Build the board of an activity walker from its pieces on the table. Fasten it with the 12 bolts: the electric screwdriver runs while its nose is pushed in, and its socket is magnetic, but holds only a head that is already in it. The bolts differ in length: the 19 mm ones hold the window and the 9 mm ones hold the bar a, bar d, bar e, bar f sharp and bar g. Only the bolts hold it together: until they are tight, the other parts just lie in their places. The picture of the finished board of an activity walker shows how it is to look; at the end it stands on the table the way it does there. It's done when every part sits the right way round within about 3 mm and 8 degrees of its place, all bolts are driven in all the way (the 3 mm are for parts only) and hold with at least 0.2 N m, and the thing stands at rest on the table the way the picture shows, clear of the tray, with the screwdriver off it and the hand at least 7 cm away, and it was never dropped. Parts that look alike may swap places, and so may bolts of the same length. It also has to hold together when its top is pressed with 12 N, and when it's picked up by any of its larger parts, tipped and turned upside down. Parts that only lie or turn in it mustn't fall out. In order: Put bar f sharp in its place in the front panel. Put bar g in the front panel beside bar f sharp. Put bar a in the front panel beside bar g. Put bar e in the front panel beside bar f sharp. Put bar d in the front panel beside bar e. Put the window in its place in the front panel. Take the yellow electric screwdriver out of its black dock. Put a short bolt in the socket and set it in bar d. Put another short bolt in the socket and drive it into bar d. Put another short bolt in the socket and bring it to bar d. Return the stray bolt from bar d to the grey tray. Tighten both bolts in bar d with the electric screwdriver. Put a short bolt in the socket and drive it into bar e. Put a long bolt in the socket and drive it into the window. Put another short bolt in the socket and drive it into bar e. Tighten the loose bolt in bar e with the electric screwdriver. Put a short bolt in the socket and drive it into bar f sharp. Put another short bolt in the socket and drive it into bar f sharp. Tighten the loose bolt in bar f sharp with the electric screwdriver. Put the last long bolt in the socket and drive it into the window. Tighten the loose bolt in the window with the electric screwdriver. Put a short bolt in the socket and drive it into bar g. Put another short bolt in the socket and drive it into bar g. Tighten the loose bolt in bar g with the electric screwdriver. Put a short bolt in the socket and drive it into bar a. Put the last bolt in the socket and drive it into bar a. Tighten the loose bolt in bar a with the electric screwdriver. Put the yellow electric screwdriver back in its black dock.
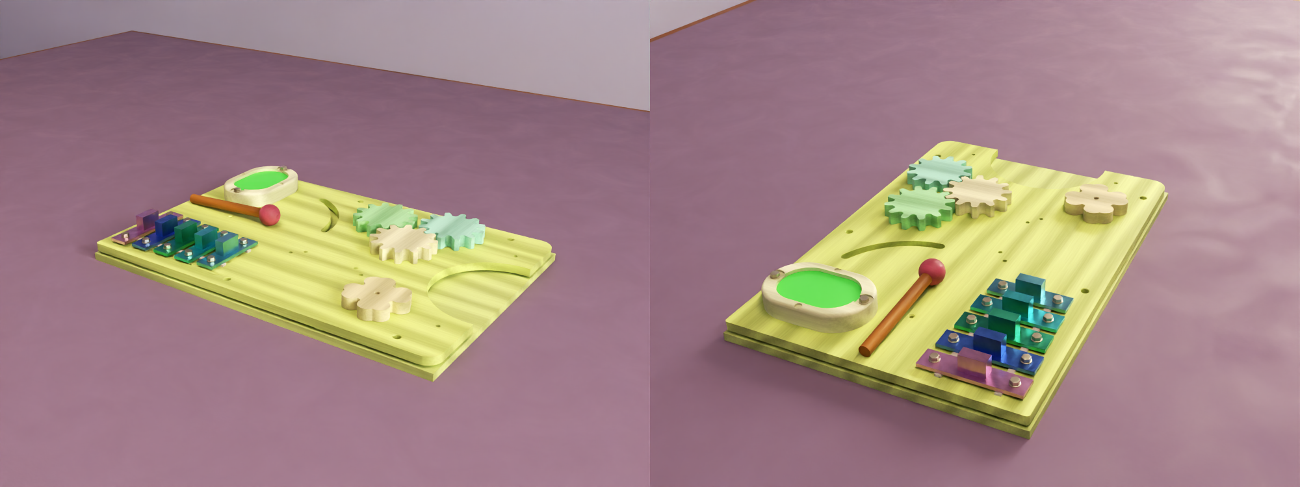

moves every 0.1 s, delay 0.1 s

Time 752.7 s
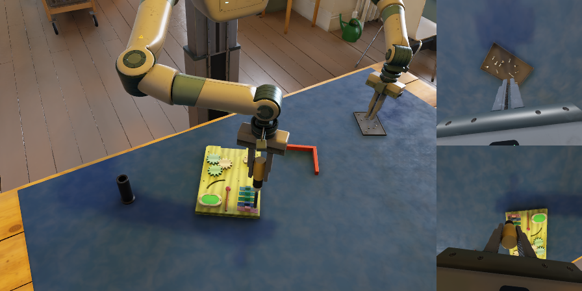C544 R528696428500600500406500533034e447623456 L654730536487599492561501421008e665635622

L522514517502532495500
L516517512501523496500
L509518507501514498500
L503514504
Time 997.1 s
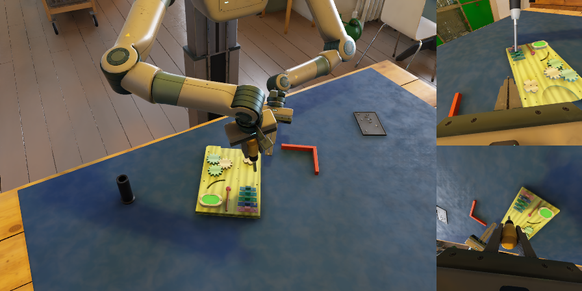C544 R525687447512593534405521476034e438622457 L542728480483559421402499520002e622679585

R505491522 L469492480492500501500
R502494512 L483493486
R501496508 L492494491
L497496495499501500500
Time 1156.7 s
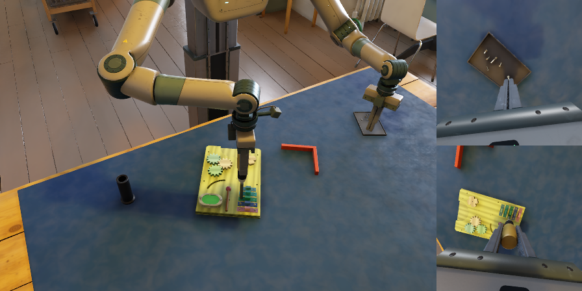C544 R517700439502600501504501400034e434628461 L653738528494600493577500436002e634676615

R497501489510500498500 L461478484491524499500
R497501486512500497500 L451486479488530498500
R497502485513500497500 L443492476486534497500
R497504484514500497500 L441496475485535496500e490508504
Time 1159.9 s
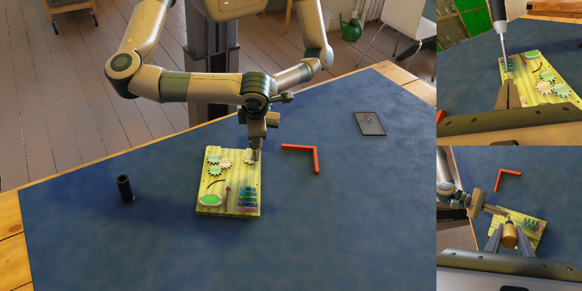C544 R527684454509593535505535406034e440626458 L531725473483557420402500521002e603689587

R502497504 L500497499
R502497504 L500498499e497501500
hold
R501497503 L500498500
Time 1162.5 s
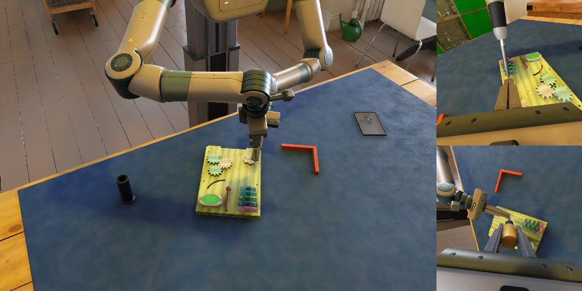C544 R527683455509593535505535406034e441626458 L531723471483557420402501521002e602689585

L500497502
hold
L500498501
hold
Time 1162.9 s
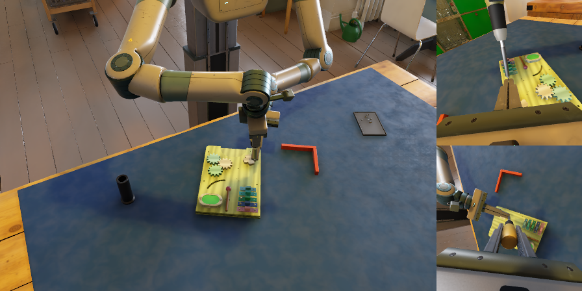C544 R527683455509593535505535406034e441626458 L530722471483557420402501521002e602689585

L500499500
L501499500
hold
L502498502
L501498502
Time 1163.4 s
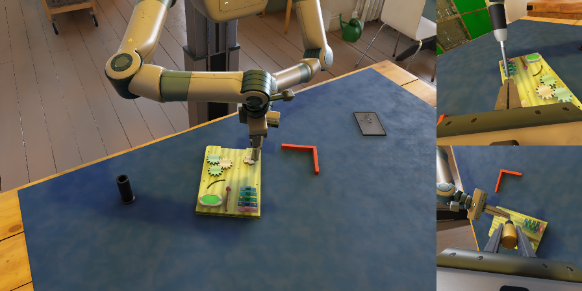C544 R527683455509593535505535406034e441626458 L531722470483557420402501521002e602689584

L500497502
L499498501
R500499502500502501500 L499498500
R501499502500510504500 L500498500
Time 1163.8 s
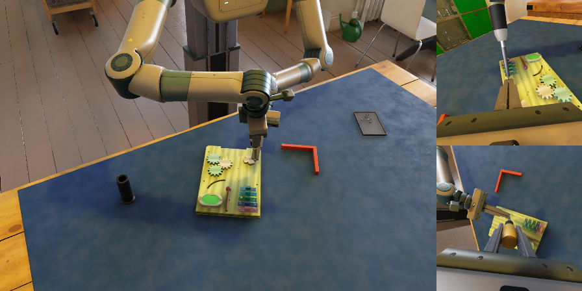C544 R527683455509593535505535406034e441626458 L531722471483557420402501521002e602689584

R501499502501518507500 L501498501
R501499502502524509500
R500499502502527510500
R500499502502527511500
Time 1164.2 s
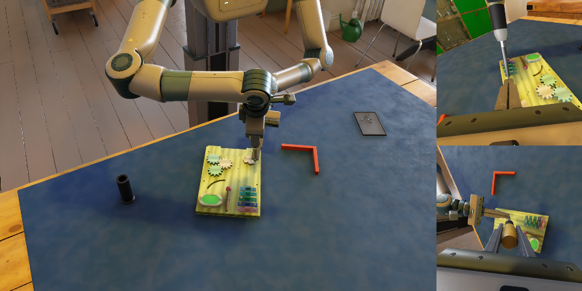C544 R527683455509593535485536408034e441626458 L531722470483557420402501521002e602689584

R500499502502527511500 L499498501
R500499502502527511500
R500500502502528511500 L500498501
R500499502502528510500
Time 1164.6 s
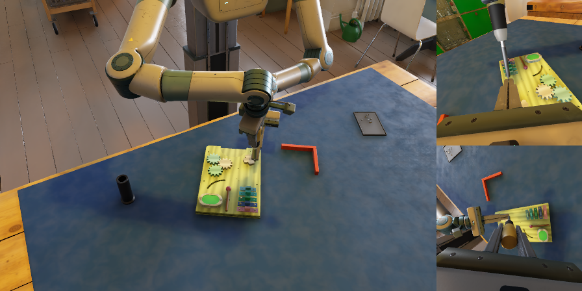C544 R527683455508593535453534418034e441626458 L531722470483557420402501521002e602689584

R500499502502528510500
R500499502502527510500
R501499502502527511500 L500497502
R501499501502527511500 L500499502
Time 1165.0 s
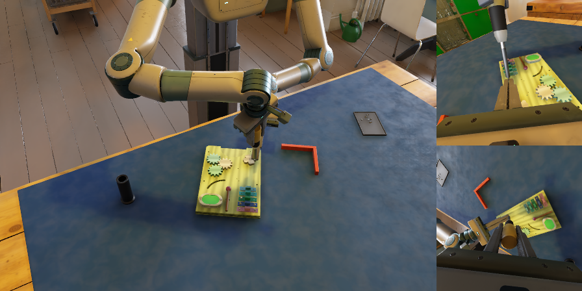C544 R527683456508593535427529438034e441626458 L530722470483557420402500521002e602689584

R501498501502527511500
R500498501502527511500 L501499501
R500498501502525509500
R500498501501517506500
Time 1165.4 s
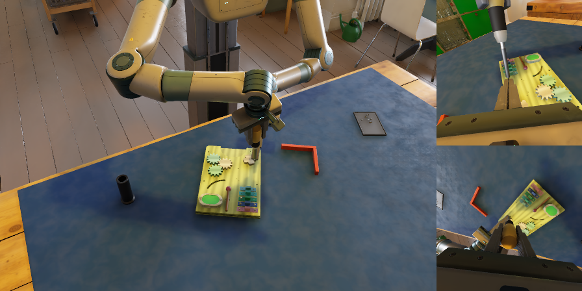C544 R527683455508593535409521464034e441625458 L530722470483557420402500521001e602689584

R500498501501509503500
hold
R501497502500501501500
hold
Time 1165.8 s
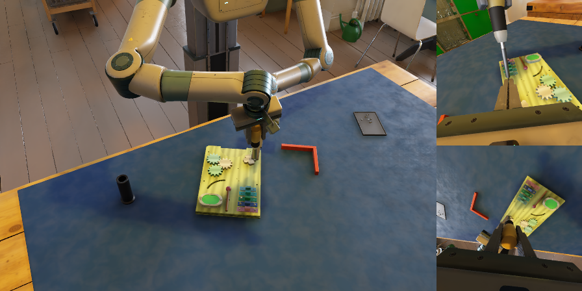C544 R527683455508593535405518475034e441625458 L531722470483557420402501521002e602689584

hold
hold
R500498501
hold
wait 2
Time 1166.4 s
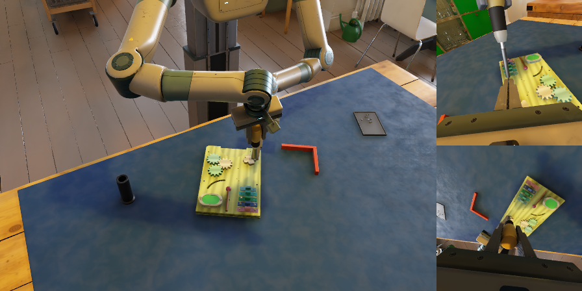C544 R527683455508593535405517475034e441625458 L531722470483557420402501521002e602689584

hold
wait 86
L500500501500500500515
L500500501500500500507
L500499501
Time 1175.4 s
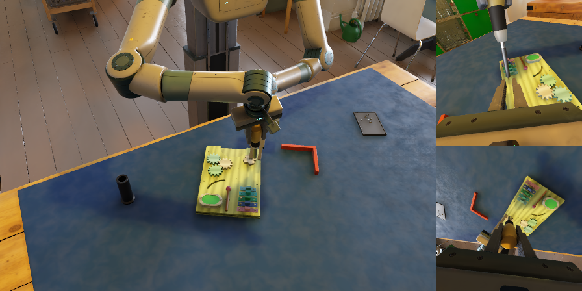C544 R527683455508593535405517475034e441625458 L531722470483557420402501521017e602689584

hold
L501498504
L502498509
R500497501 L508498517501500501508
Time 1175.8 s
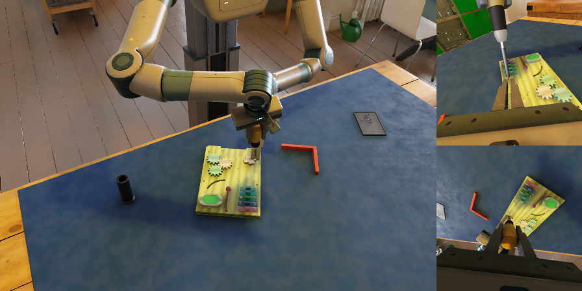C544 R527683455508593535405517475034e441625457 L531722471483557420402501521008e602689584

R500495499499500500500 L519498527505499504500
R500494494497500501500 L534499535509497507500
R501496487492500502500 L549501538514495511500
R502501480487500503500 L558503538517494513500e555477524
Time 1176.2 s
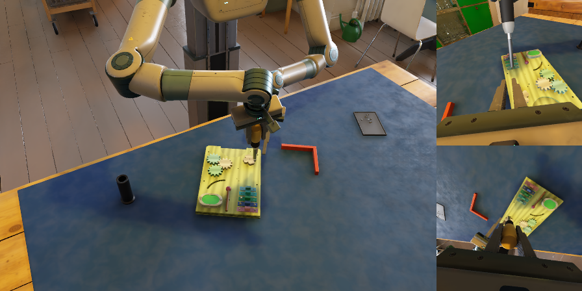C544 R527683454507594533405516475034e441625457 L537722479482561423402495519016e608688589

R502508475483500503500 L563504537520493515500
R502513473481500504500 L564505537521492514500
R502517473481500504500 L564505536521492514500e554466521
R503518475483500504500 L564505536522491513500
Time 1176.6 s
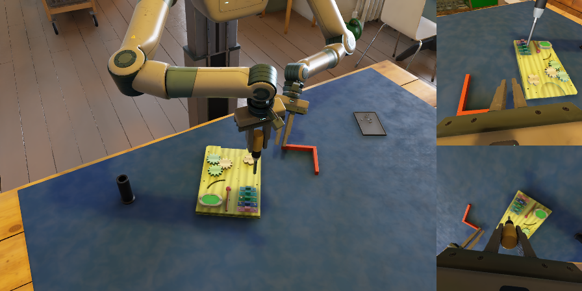C544 R528686446503599515404507473034e443623457 L557723490477573436403477508016e626680597

R502521481486500503500 L564504537522490512500
R502521487491500502500 L564503538522490511500
R500518494495500501500 L565503539522489511500
R500512498 L565504539523489510500e536461520
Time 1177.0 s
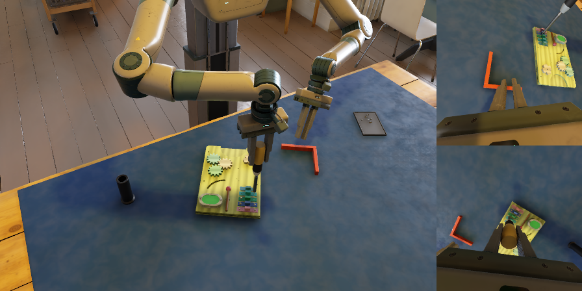C544 R529693440500600501404500472034e445625457 L578725502473583452407464490016e642668604

R499506501 L566503538523488509500
R499503501 L565502538523488508500
L565501538523488507500
R499499501 L564501538523488506500
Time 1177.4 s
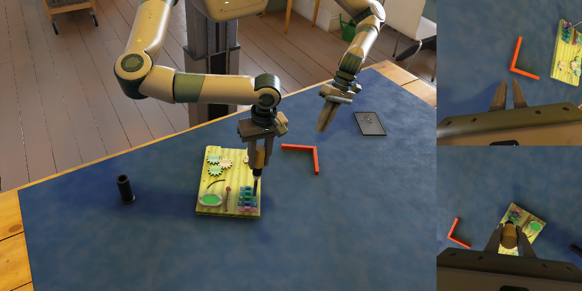C544 R529696439500600500404500472034e446626457 L599727514469590470414460469016e653656611

L563502538524488505500
L563503538524487504500
L563503537524487502500
L563502537524487501500
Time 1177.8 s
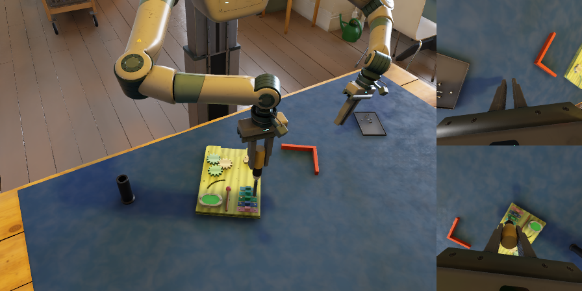C544 R529696439500600500404500472034e445626457 L620728526466594490422466447016e659647614

L563501538523487500500
L562501539523487500500
L561502538523488498500
L556506535522489498500
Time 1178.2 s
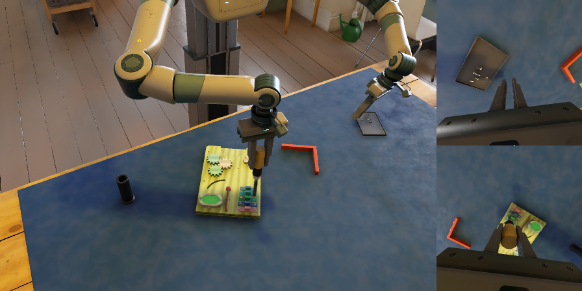C544 R529696439500600500404500472034e445626457 L641729538466593509431481430016e662642614

L549511529519491497500
L537516523514493497500
L523519514509496498500
L510517507
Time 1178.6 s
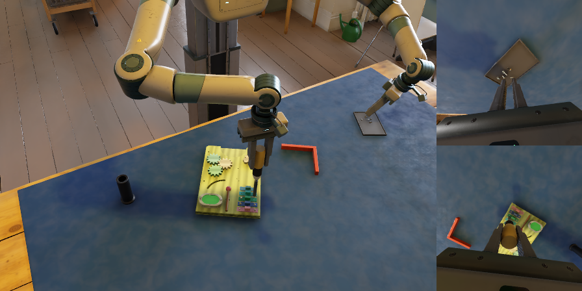C544 R529696439500600500404500472034e445626457 L656733546465591524439498421016e663641610

L503511503
hold
hold
hold
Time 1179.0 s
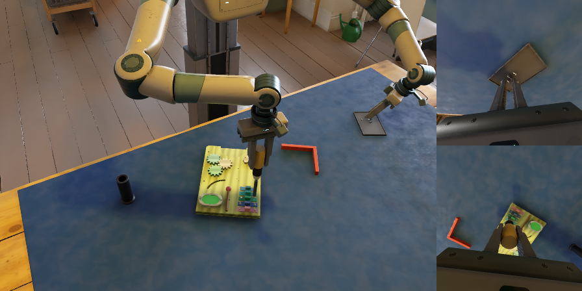C544 R529696439500600500404500472034e445626457 L658736548466590526440500420016e661643607

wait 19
L499500501
R499499500 L500502502499500499500
L500504502
R499500500 L500505502
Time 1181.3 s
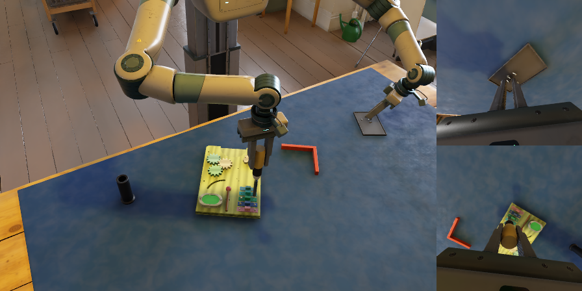C544 R529696439500600500404500472034e445626457 L658737548466590526440500420016e661643607

L500504501
R499500501 L500503500
L500502500
R499500501 L500502501
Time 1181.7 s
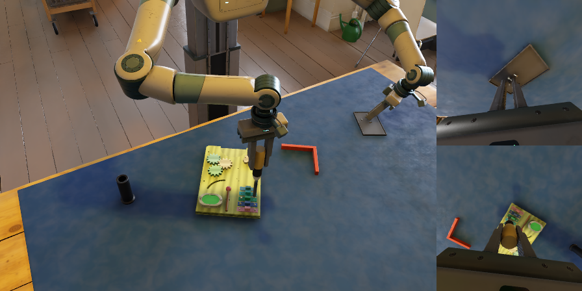C544 R529696439500600500404500472034e445626457 L659739548467591525440500420016e661644607

L500502501
hold
L499502501
L500502501
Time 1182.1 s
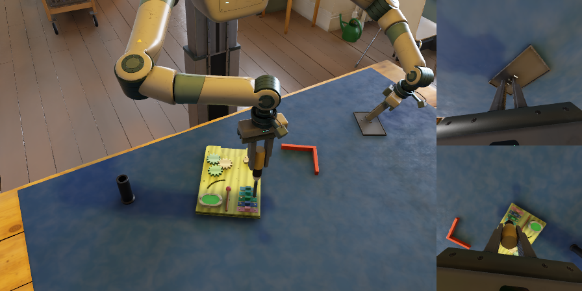C544 R529697439500600500404500472034e446627457 L659740548467591525440500420016e661644607

L499502501
L499499501
hold
hold
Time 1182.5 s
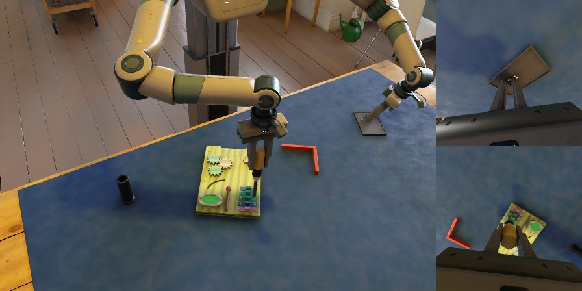C544 R528697439500600500404500472034e446627457 L659740548467591525440500420015e661644607

hold
hold
hold
L500499501500500500485
hold
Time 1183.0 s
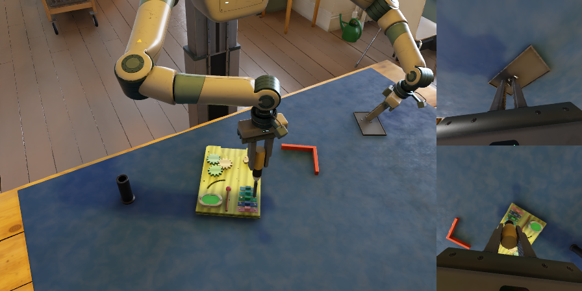C544 R529697439500600500404500472034e446627457 L659740548467591525440500420016e661644607

hold
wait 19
L499497500
L498493499500499500500
L496491493500495500500
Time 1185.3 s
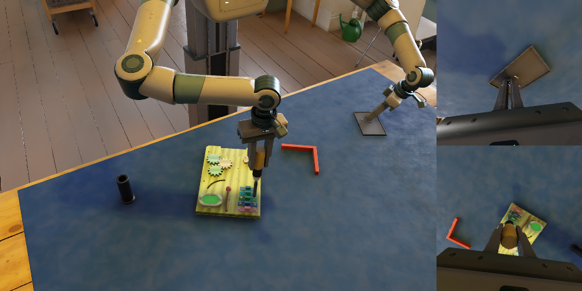C544 R529697439500600500404500472034e446627457 L659740548467591525440500420006e661644607

L492491482500489500500
L488494473500483500500
L486497466500480500500
L487500470499483500500
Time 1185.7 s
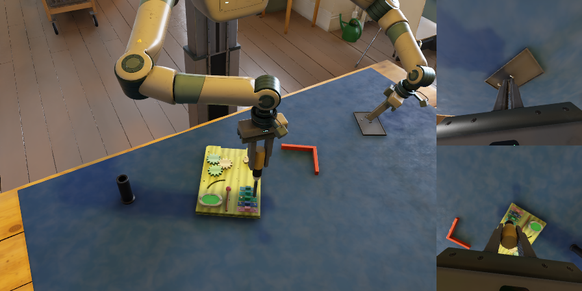C544 R529697439500600500404500472034e446627457 L657738543464591522447500415006e660644606

L490504479499488499500
L495506489
L497506496
L499503499500499500514
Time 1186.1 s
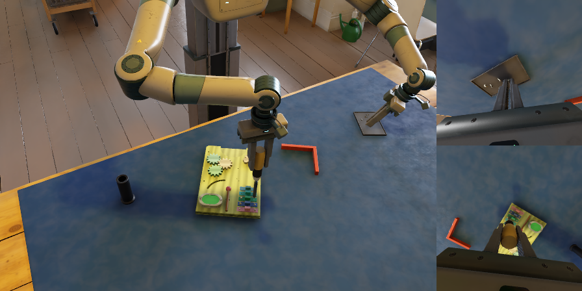C544 R529697439500600500404500472034e446627457 L654739535462591516461500408006e659647602

L499501500500499500510
hold
L499499501500500500500
L499496501
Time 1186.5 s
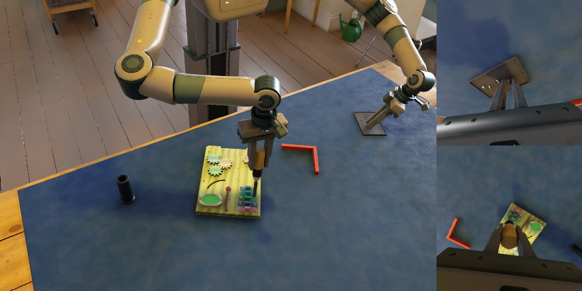C544 R529697439500600500404500472034e446627457 L654740535461591516463500407016e658647602

L499491501
L499488501499498495500
L497489501497495488500
L496492502494492481493
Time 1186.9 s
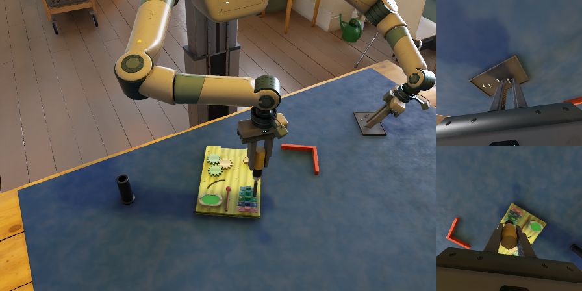C544 R529697439500600500404500472034e446627457 L654738535462591515463500407016e659646603

L494495502492491477500
L494496501492491479500
L494496500494493483500
L496497500496495489500
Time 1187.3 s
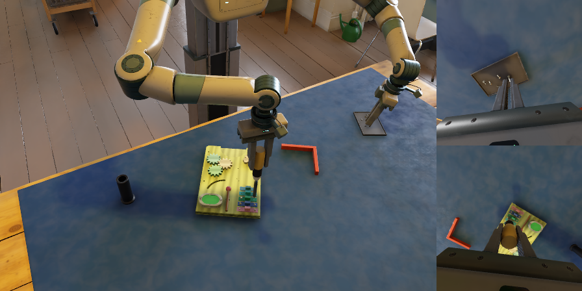C544 R529697439500600500404500472034e445627457 L653736535483598506471501404008e661643613

hold
hold
hold
hold
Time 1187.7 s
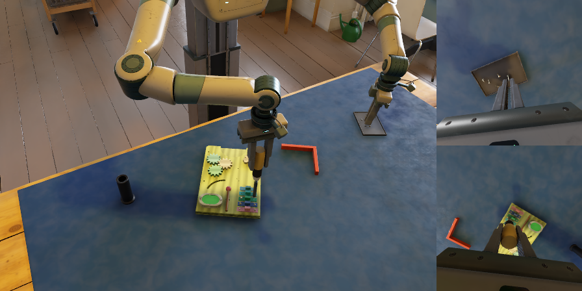C544 R529697439500600500404500472034e446627457 L652736535492600502476500403008e662643615

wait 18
L498502501
L498504501499501501500
L497506501
L499505501
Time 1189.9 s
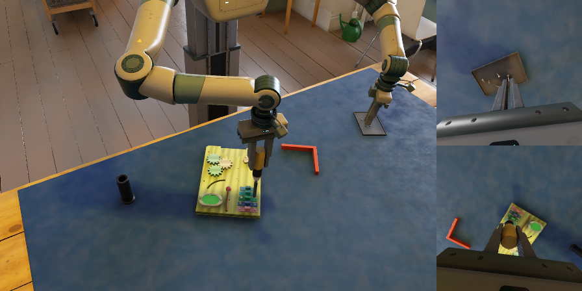C544 R529697439500600500404500472034e446627457 L652736535492600502476500403008e661643615

L499505501
L500505502
L499505502
L499504502
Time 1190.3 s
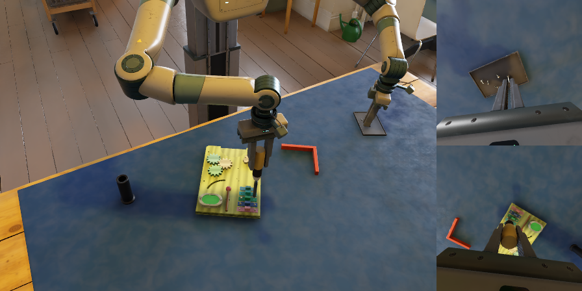C544 R529697439500600500404500472034e446627457 L652738535491600502475499403008e661644616

L499503501
L500502501
L500502500
L499502501
